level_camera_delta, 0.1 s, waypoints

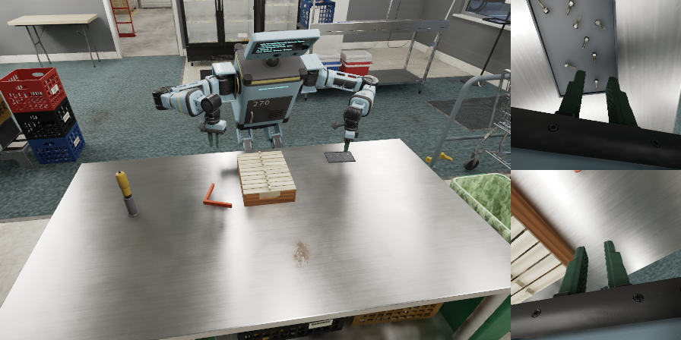R -194 742 1201, -1 100 -1, -97 -1 23, 22. L 495 873 1373, -1 100 1, 27 0 96, 27. Base. Camera 1681, 0 60 80, 100 0 0

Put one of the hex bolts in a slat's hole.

R501500500501499499500 L510510500499479499495 B500500500
